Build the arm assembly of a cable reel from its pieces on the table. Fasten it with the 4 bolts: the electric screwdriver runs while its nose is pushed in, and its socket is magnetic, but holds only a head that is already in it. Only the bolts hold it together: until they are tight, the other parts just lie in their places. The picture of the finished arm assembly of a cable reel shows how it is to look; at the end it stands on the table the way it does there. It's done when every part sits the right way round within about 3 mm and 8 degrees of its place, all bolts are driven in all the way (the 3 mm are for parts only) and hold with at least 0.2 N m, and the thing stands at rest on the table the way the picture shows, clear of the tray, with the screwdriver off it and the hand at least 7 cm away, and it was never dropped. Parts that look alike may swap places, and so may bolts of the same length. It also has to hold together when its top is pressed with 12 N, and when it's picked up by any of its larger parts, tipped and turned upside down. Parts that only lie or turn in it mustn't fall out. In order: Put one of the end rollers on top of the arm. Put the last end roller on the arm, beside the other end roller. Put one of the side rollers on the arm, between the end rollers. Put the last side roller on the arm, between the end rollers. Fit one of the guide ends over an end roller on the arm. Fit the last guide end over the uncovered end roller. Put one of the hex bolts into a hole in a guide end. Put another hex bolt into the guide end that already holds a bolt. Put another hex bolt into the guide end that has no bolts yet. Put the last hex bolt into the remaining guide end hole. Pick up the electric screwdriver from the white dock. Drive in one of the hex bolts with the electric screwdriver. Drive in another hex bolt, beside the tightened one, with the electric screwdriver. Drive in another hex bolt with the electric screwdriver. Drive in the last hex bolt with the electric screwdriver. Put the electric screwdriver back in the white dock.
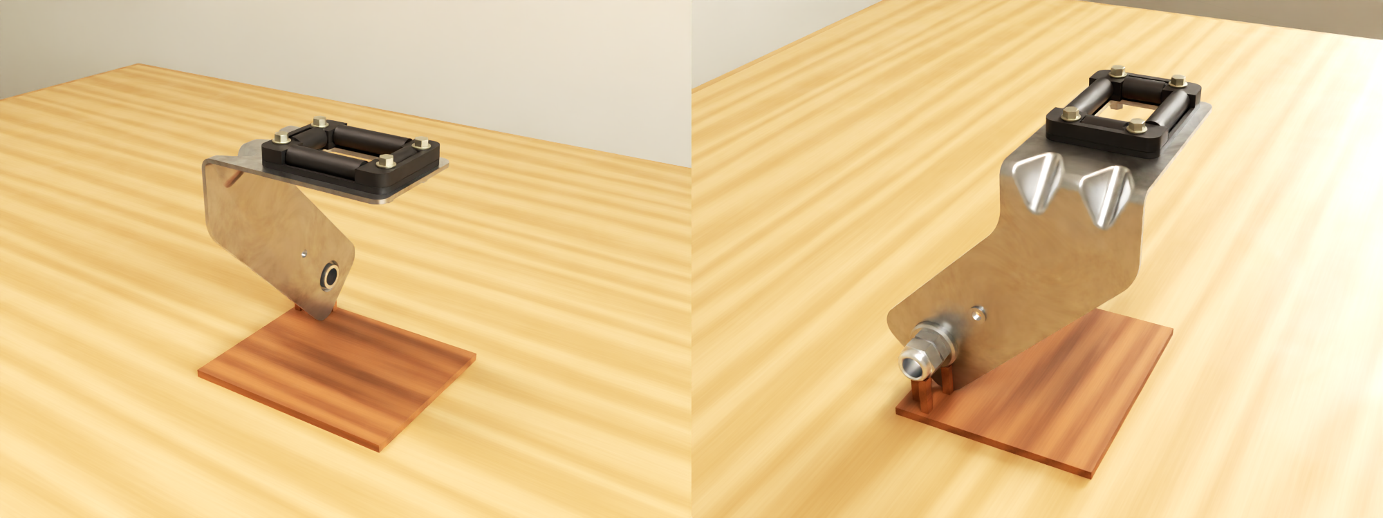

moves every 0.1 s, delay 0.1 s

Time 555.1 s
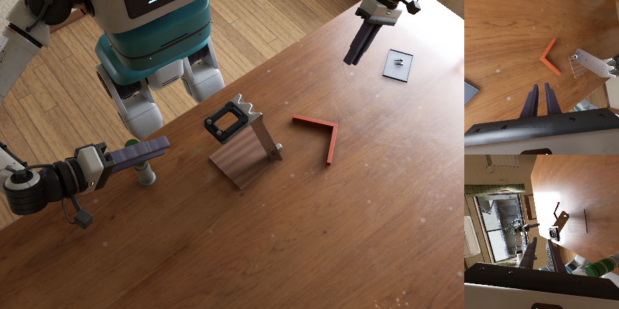C563 R467689352578533553458591504025e361690364 L583734442465585459424449460017e568668533

L540520526510485497500
L540519525510485497500
L541519525509485497500
L541519524508484496500
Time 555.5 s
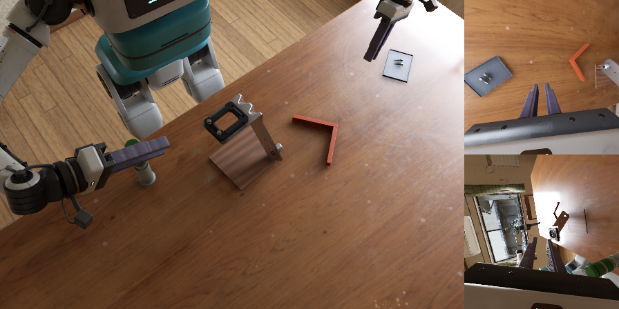C563 R467689352578533553458591504025e361690364 L603744454478592467436461434017e569669532

L541519523508484496500
L542518523508484496500
L543518524507484495500
L538518522506486495500e504506490
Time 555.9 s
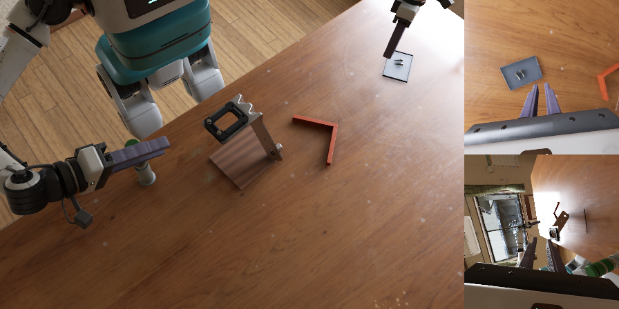C563 R467689352578533553458591504025e361690364 L622752465490596474453473416017e570673529

L529518518505489496500
L518514511503493497500
L508510505501497498500
L504505502
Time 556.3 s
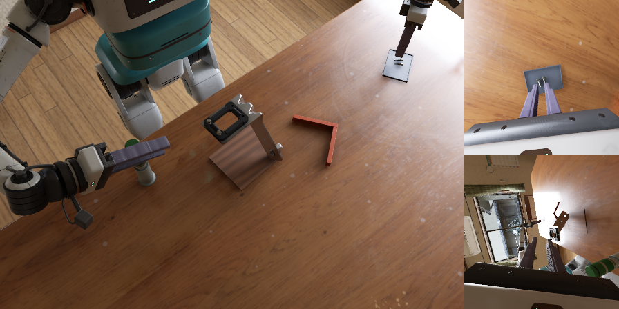C563 R467689352578533553458591504025e361689364 L632759472497598479464479409017e572676524

hold
hold
hold
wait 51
L500502500500501500500
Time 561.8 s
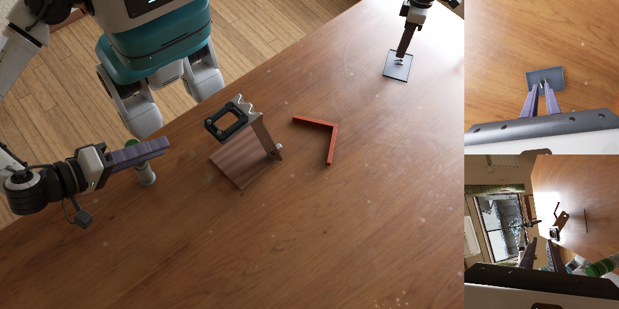C563 R467689352578533553458591504025e361689364 L633760472498598479464480409017e572677524

L499505500501502500500
L499508499501503500500
L500510499500504499500
L500511500
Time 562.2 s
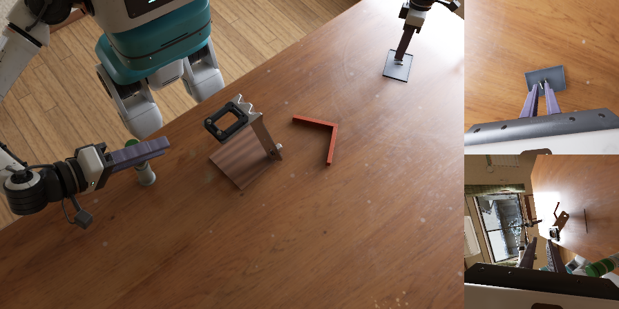C563 R467689352578533553458591504025e361689364 L633762472498598480462480410017e572678523

L500510501500501500493
hold
hold
L500500500500500500504
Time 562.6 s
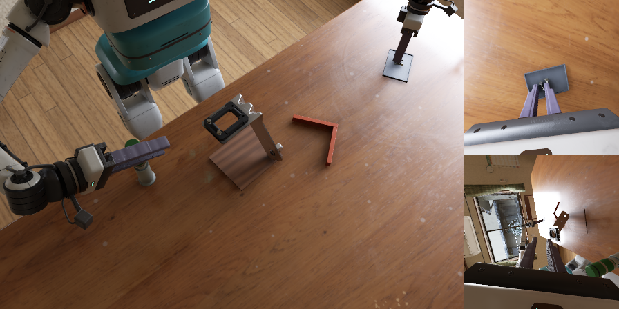C563 R467689352578533553458591504025e361689364 L633765472498598480459480411017e572679522

hold
L500500499500500500497
hold
L500500500500500500496
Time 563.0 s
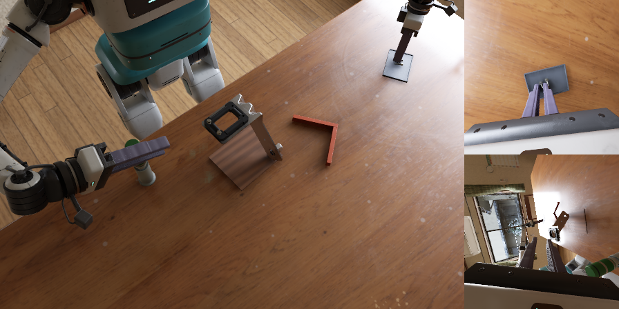C563 R467689352578533553458591504025e361689364 L633765472498598480459480411011e572679522

L500500500500500500504
L500501501500500500497
hold
hold
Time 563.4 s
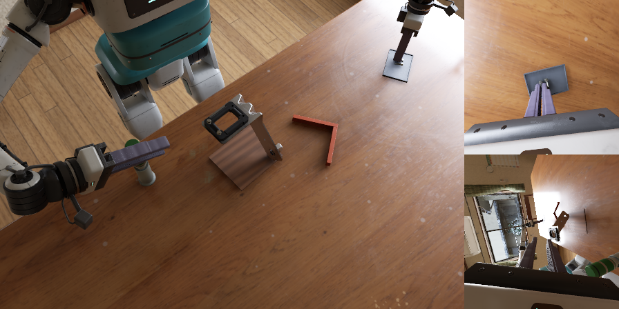C563 R467689352578533553458591504025e361689364 L633765472498598479459480411004e572679522

hold
hold
L500500500
hold
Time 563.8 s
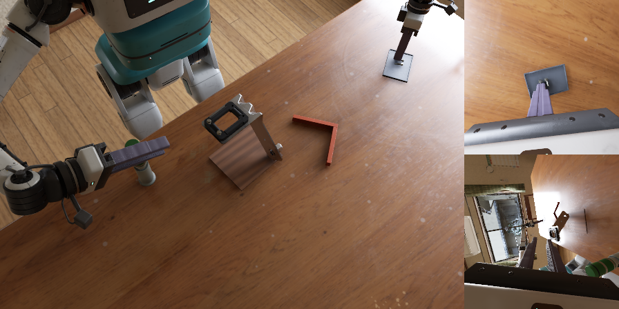C563 R467689352578533553459591504025e361689364 L633765472498598479459480411000e572679523

hold
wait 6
L500501500500500500517
hold
hold
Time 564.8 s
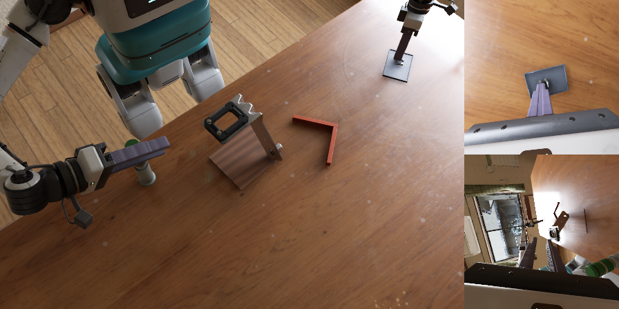C563 R467689352578533553458591504025e361689364 L633765472498598479459480411000e572679523

hold
hold
L500497500
L500494500
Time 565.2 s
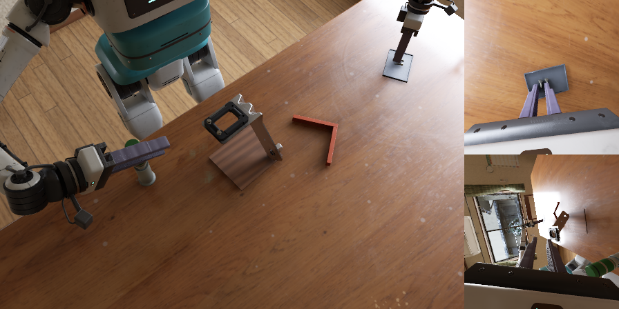C563 R467689352578533553458591504025e361689364 L633765472497598479459480411017e572679523

L501490500
L501486500
L500486500
L499490500
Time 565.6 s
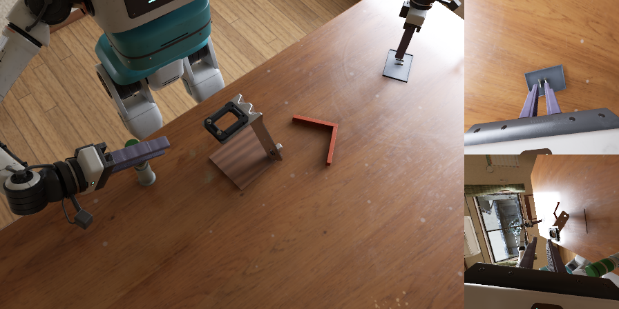C563 R467689352578533553458591504025e361689364 L633760472498598479459480411017e572678524

L499494501
hold
hold
hold
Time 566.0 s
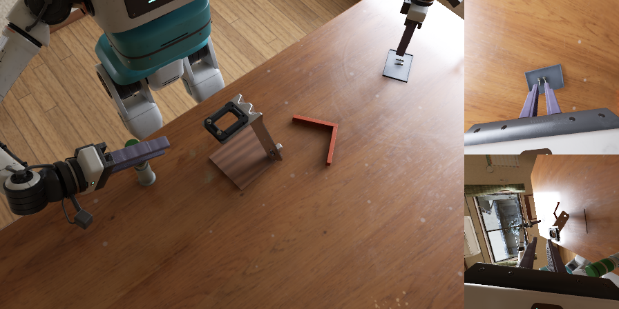C563 R467689352578533553458591504025e361689364 L633758473498598479459480411017e572676525

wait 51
L501501500500501500500
L501502499500504500500
L502504499500507500500
L502508500500512500500
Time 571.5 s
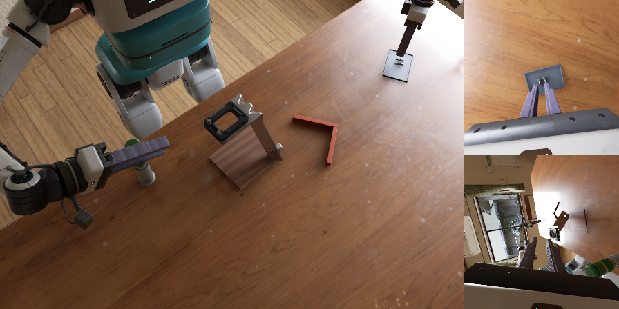C563 R467689352578533553458591504025e361689364 L633758472497598479456480413017e572677524

L502510500500514500500
L503510499500513500500
L502510499500510500500
L501510500500505500500
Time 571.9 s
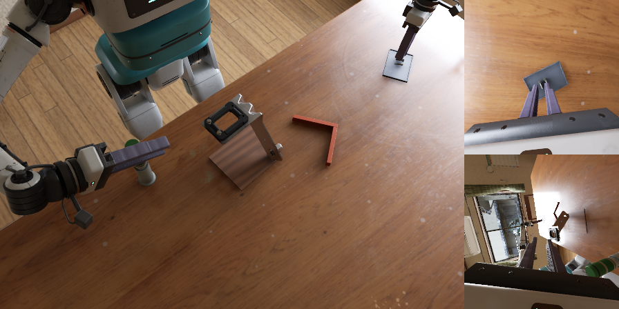C563 R467689352578533553458591504025e361689364 L634763472492598480440480423017e573681519

L500509501500501500493
hold
hold
L501500500500500500504
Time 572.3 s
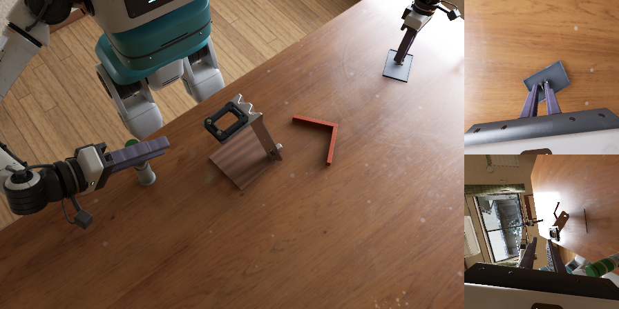C563 R467689352578533553458591504025e361689364 L634765472492598480438480424016e573682517

L500501499500500500497
hold
L500501500500500500496
L500500501500500500504
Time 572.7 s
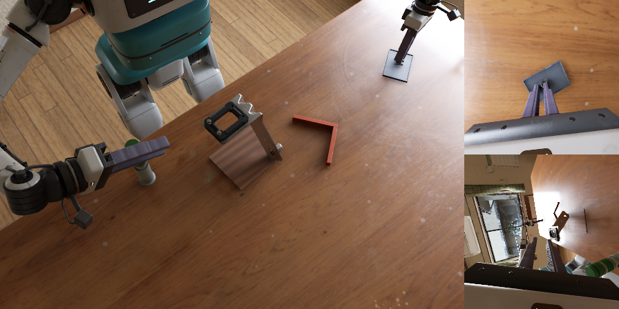C563 R467689352578533553458591504025e361689364 L634765472492598480438480424011e573683516

L500501500500500500497
hold
hold
L500501500500500500504
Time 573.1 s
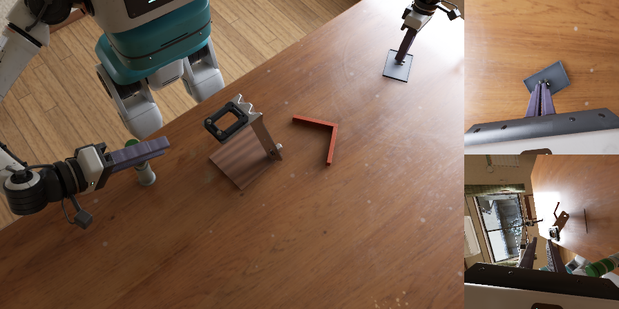C563 R467689352578533553459591504025e361689364 L634765472493598480438480424000e573682517

L500503499500500500490
hold
L500500500
hold
hold
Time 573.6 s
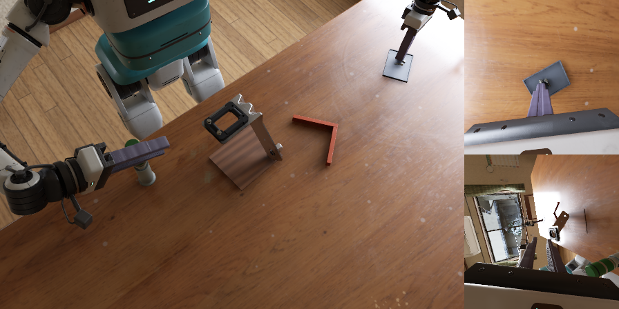C563 R467689352578533553458591504025e361689364 L634765472493598480438480424000e573682517

hold
hold
hold
hold
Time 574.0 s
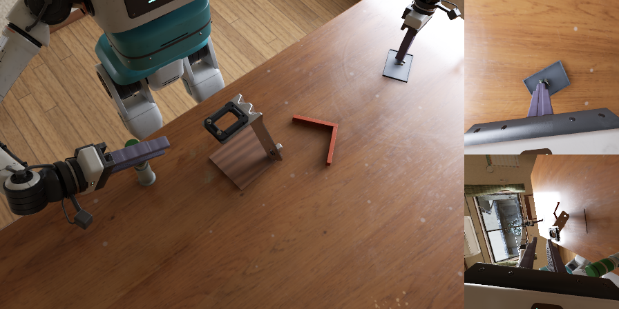C563 R467689352578533553458591504025e361689364 L634765472492598480438480424000e573682517

hold
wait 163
L500500500502500499514
L499499501505500498511
L498498502508500497500
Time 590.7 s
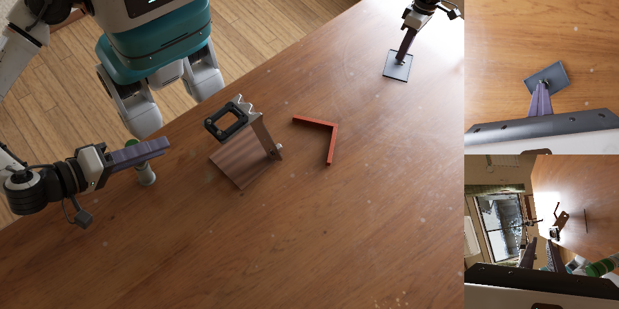C563 R467689352578533553458591504025e361689364 L634765472493598481438481424000e573682517

L498498502510499496500
L499499501510499496500
L500500500508500497500
L499502500505500498500
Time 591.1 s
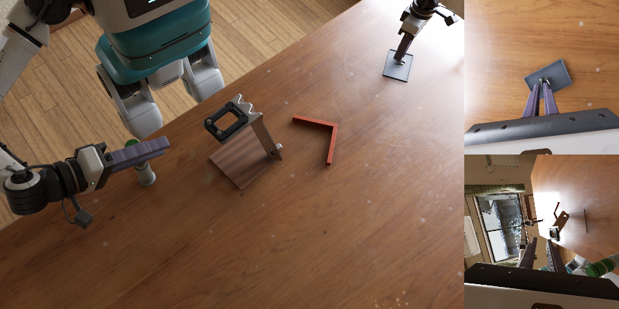C563 R467689352578533553458591504025e361689364 L634764473499600495438495422011e574681517

L499504500
L500504501501500500500
L500505500
L500504500500500500496
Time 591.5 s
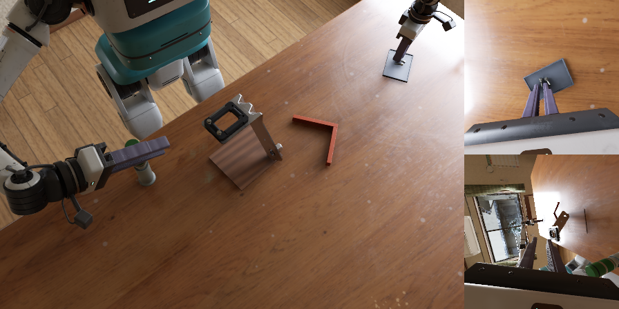C563 R467689352578533553458591504025e361689364 L633765473500600499438500422011e574682516

L500502500
hold
L500500500500500500497
hold
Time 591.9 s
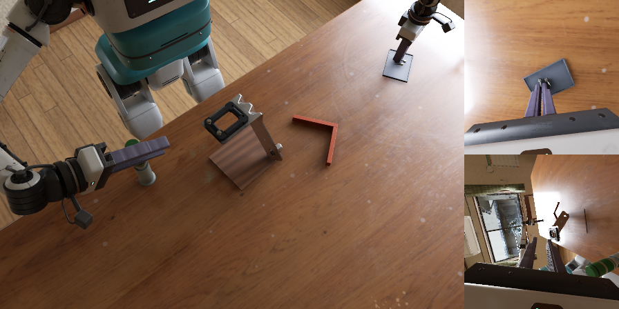C563 R467689352578533553458591504025e361689364 L634766473500600500438500422004e574682516

hold
L500500500500500500504
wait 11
Le499505500
hold
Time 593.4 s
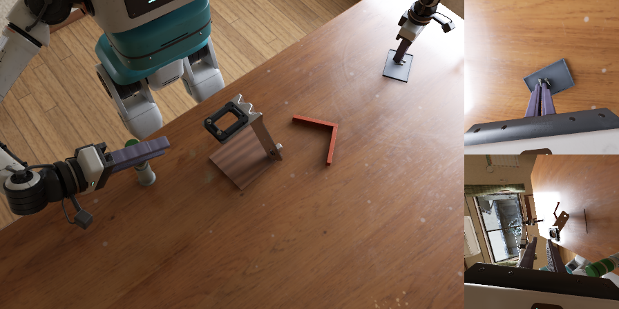C563 R467689352578533553458591504025e361689364 L634766473500600500438500422004e574682516

hold
hold
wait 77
L500499500
L500498500
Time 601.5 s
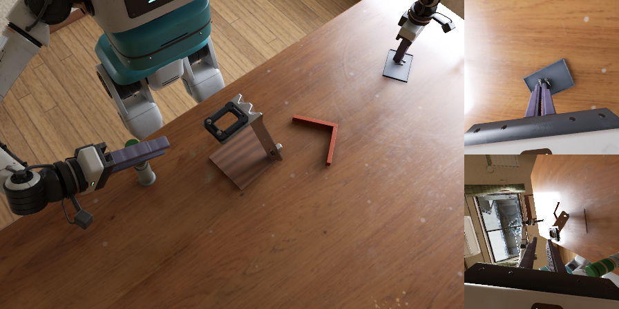C563 R467689352578533553458591504025e361689364 L634766473500600500438500422004e574683516

L500496500500497500500
L500495502500491500500
L499497503500488500500
L499499503500488500500
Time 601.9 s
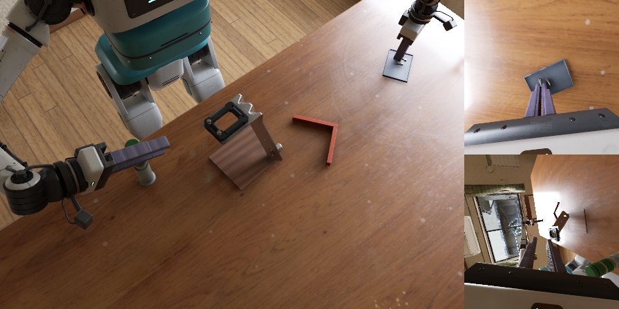C563 R467689352578533553458591504025e361689364 L634765474500600500443500418004e573683516

L499500502500488500500
L499500502500489501500
L500502502500491500500
L500504502500493500500
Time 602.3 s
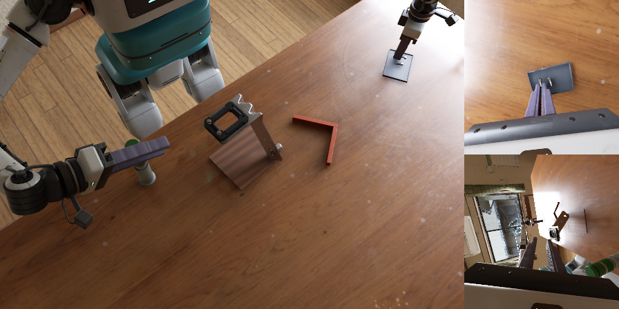C563 R467689352578533553458591504025e361689364 L633765474500600500457500410004e573682517

L500505502500496500500
hold
L500501500
hold
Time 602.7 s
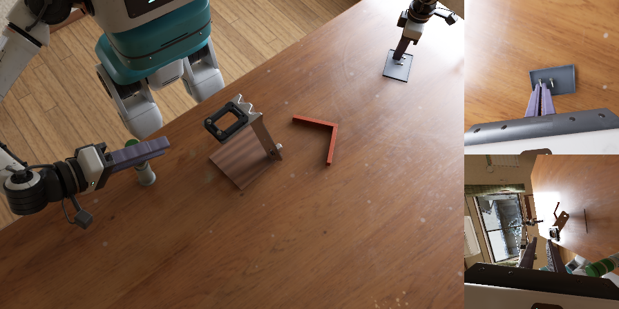C563 R467689352578533553458591504025e361689364 L633766475500600500465500406004e573683517

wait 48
L500500500500499500514
L500500500500499500513
L500500500500500500500
hold
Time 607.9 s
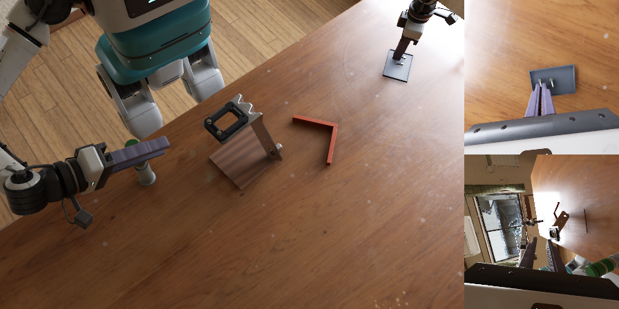C563 R467689352578533553458591504025e361689364 L633766475500600500465500406004e573683517

hold
L500498500
L500495500
L503492499
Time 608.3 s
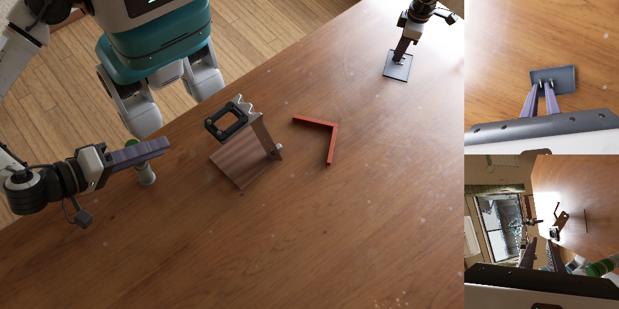C563 R467689352578533553458591504025e361689364 L633766475500600500465500406017e573682517

L507491497
L511492495
L515494493
L513496494
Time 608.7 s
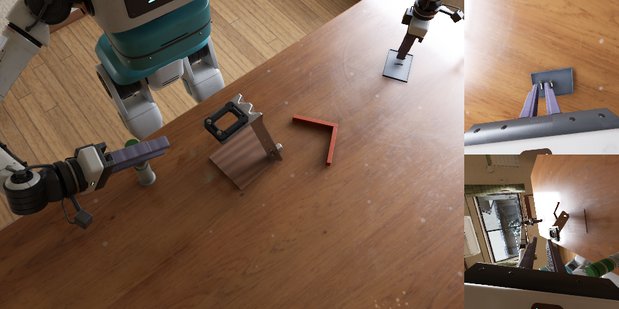C563 R467689352578533553458591504025e361689364 L636762474500600500465500406017e574683515

L508498496
L504499499
hold
hold
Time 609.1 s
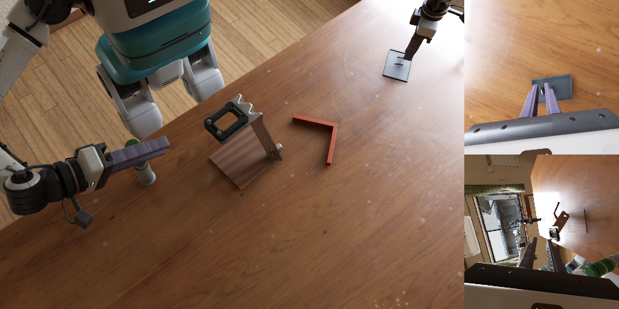C563 R467689352578533553458591504025e361689364 L640761472500600500465500406017e575684509

hold
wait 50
L500501500
L500503500
L500506500501500500500
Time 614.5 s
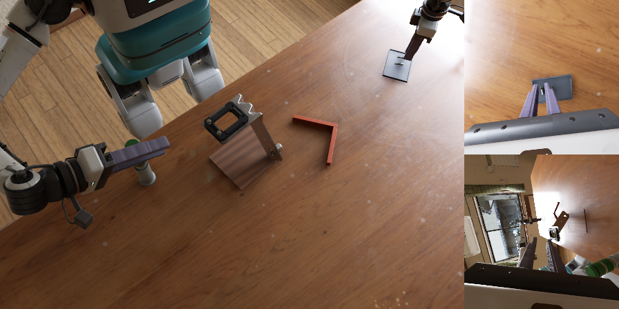C563 R467689352578533553458591504025e361689364 L640761472500600500465500406017e575684509

L501507500
L501508500
L500508501500500499493
L500506500
